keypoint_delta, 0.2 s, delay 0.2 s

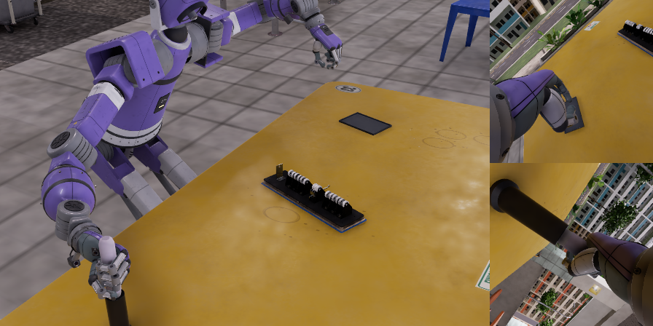R -288 752 898, -5 5 -100, 100 5 -4, 0, tips 35 65 102, 20 40 66, 6 39 65, -10 36 59. L 237 702 1902, 0 100 0, -74 0 68, 2, tips 17 -35 106, 18 -59 107, 7 -44 74, -10 -40 66. Base. Camera 905, -2 48 88, 100 3 0

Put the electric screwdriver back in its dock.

R500500500452498503549502498t489437525i502551562m499548560r497530560 L500500500504500497497500503t500500500i500500500m500501500r500500500 B500500500
